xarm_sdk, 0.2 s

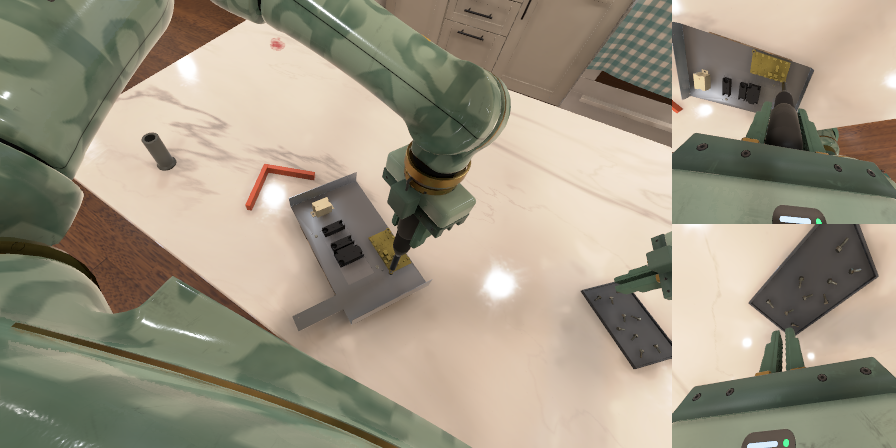R 563 -341 56, -1 18 -98, -98 -18 -2, 7. L 390 50 204, -1 1 -100, -52 -85 -1, 35. Base. Head 28 58. Camera 127 32 599, 47 25 -85, 47 -88 0
right.set_servo_cartesian([562.7, -340.6, 56.3, -178.6, 10.5, -79.6])
right.set_gripper_position(51)
left.set_servo_cartesian([389.9, 49.6, 203.6, -179.7, 1.0, -31.4])
left.set_gripper_position(267)
base.move(0.0, 0.0, 0.0)
head.move(28.1, 57.9)

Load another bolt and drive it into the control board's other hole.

right.set_servo_cartesian([572.1, -355.8, 43.1, -179.5, 5.6, -64.3])
right.set_gripper_position(64)
left.set_servo_cartesian([389.8, 49.6, 204.5, -179.7, 1.0, -31.4])
left.set_gripper_position(190)
head.move(28.0, 57.9)
